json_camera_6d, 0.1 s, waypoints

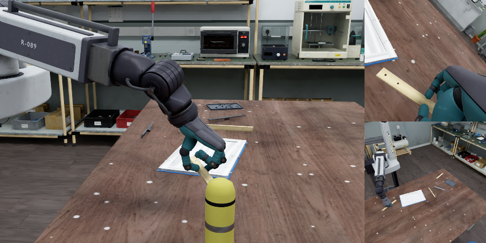R 42 115 882, -13 96 24, 98 8 19, 0, tips 18 35 104, 19 60 104, 7 33 70, -8 28 64, -17 31 57. Base. Camera 1165, 0 -97 -26
{"arm": {"position": [0.042, 0.115, 0.882], "rotation": [-0.163, -0.261, 0.952, 0.978, 0.082, 0.190], "gripper": 0.000, "thumb": [0.018, 0.035, 0.104], "index": [0.019, 0.060, 0.104], "middle": [0.007, 0.033, 0.070], "ring": [-0.008, 0.028, 0.064], "little": [-0.017, 0.031, 0.057]}, "base": [0.000, 0.000, 0.000]}

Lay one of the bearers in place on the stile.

{"arm": {"position": [0.053, 0.099, 0.981], "rotation": [-0.491, -0.243, 0.836, 0.857, 0.036, 0.514], "gripper": 0.000, "thumb": [0.018, 0.043, 0.098], "index": [0.020, 0.054, 0.101], "middle": [0.007, 0.033, 0.070], "ring": [-0.008, 0.028, 0.064], "little": [-0.016, 0.031, 0.057]}, "base": [0.000, -0.001, 0.000]}
